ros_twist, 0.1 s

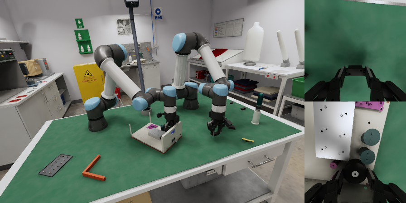R 425 57 812, 0 0 -100, -64 77 0, 54. L 537 314 809, 0 0 -100, 8 -100 0, 47. Camera 1167 -251 1360, -89 24 -38, 29 95 -8

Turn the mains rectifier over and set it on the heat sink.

right_twist: {linear: {x: 0.000, y: 0.000, z: 0.000}, angular: {x: 0.00, y: 0.00, z: 0.00}}
right_gripper: {position: 0.068}
left_twist: {linear: {x: 0.001, y: 0.000, z: 0.020}, angular: {x: 0.00, y: 0.00, z: 0.00}}
left_gripper: {position: 0.037}
